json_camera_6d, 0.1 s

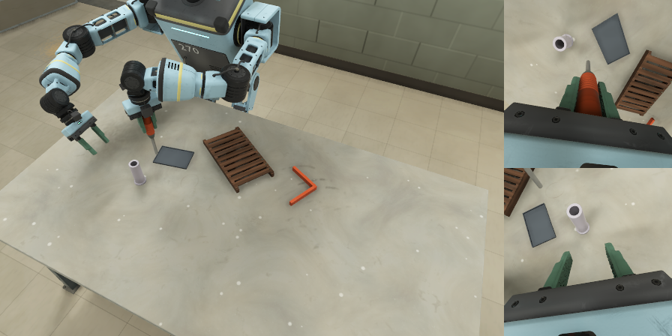R -564 -82 1318, 55 71 43, -44 69 -58, 56. L -357 -143 1236, 0 65 76, 83 -43 36, 29. Base. Camera 1118, 0 -65 -76
{"right": {"position": [-0.564, -0.082, 1.318], "rotation": [0.709, -0.132, -0.693, -0.436, 0.690, -0.578], "gripper": 0.056}, "left": {"position": [-0.357, -0.143, 1.236], "rotation": [-0.562, -0.631, 0.534, 0.827, -0.428, 0.365], "gripper": 0.029}, "base": [0.000, 0.000, 0.000]}

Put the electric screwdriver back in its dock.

{"right": {"position": [-0.581, -0.082, 1.319], "rotation": [0.710, -0.134, -0.691, -0.435, 0.688, -0.581], "gripper": 0.056}, "left": {"position": [-0.401, -0.140, 1.218], "rotation": [-0.688, -0.550, 0.473, 0.725, -0.521, 0.450], "gripper": 0.000}, "base": [0.000, 0.000, 0.000]}
